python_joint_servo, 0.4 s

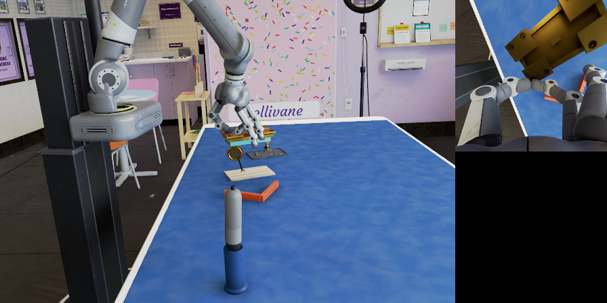R joints -28 18 -24 127 9 59 -20, 417 94 173, -20 19 -96, 96 -14 -23, 0, tips 0 -12 158, 30 105 171, 0 9 159, -30 105 170. Torso joints 745. Base. Camera 780 -1210 504, -26 92 -28, 96 26 -6
arm.servo_j([-0.491, 0.313, -0.425, 2.213, 0.151, 1.031, -0.358])
arm.gripper.move(0.000)
arm.move_thumb(0.000, -0.012, 0.158)
arm.move_index(0.030, 0.105, 0.171)
arm.move_middle(0.000, 0.009, 0.159)
arm.move_ring(-0.030, 0.105, 0.170)
torso.move(0.745)
base.move(0.000, 0.000, 0.000)

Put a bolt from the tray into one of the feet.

arm.servo_j([-0.487, 0.323, -0.421, 2.214, 0.162, 1.020, -0.362])
arm.move_thumb(0.000, -0.009, 0.156)
arm.move_middle(0.000, 0.005, 0.158)
